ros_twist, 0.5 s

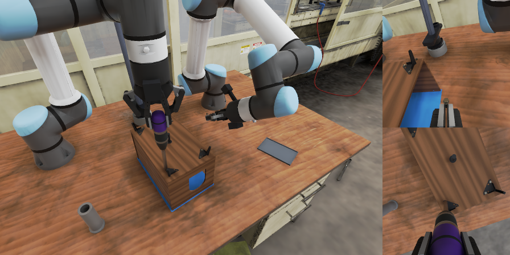R 494 -69 1114, 0 0 -100, 34 94 0, 34. L 389 168 963, -78 -29 -56, -17 95 -24, 2. Camera 861 -183 1394, -67 38 -64, 50 87 -2

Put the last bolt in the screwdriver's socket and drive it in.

right_twist: {linear: {x: 0.000, y: 0.000, z: 0.014}, angular: {x: 0.00, y: 0.00, z: 0.00}}
right_gripper: {position: 0.024}
left_twist: {linear: {x: -0.027, y: -0.062, z: 0.024}, angular: {x: 0.30, y: 0.29, z: 0.48}}
left_gripper: {position: 0.000}
